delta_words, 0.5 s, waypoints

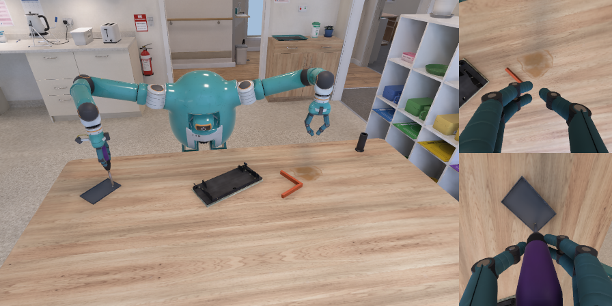R -536 675 964, 2 100 3, -27 -2 96, 25, tips 0 -21 144, 12 21 146, -12 21 146. L 383 585 1065, 1 100 0, 99 -1 -13, 10, tips 0 14 146, 12 -12 146, -12 -13 147. Base. Camera 1586, 0 55 84, 100 0 0

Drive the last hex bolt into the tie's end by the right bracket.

R left 3 down 5 tipnear 1 close 15t500528486i500477491m500478492 L right 0 close 1t500499499i500500500m500501500 B500500500
